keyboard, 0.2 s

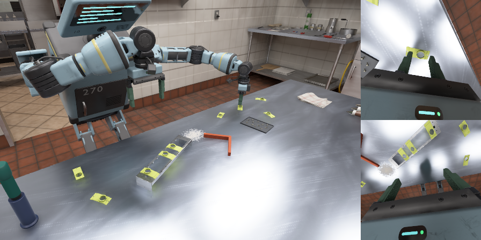R -120 322 719, 0 100 0, -80 0 -60, 110. L 371 562 1219, 0 100 0, 27 0 96, 42. Base. Camera 601, 0 49 87, 100 0 0

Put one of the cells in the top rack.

L> d2 f5 s1 q1 x9
